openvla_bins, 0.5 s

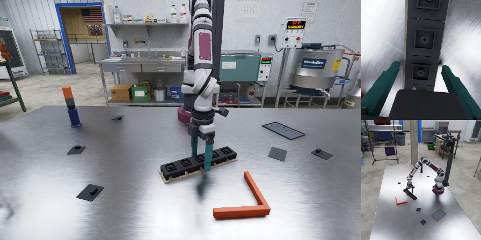R 65 129 586, 0 92 40, -42 -37 83, 72. Camera 1137, -1 -92 -40

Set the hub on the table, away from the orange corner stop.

128 128 128 128 128 128 172
